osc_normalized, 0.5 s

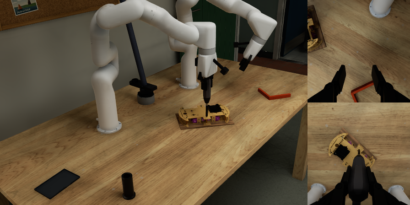R 430 -15 221, 0 1 -100, 1 -100 -1, 33. L 400 381 190, -39 -22 -89, -49 87 0, 60. Camera 1227 -1187 815, -63 64 -44, 73 68 -6

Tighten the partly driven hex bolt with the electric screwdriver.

[-0.002, 0.001, 0.018, 0.000, 0.005, 0.026, 1.00, 0.000, 0.000, 0.000, 0.000, 0.000, 0.000, -0.34]
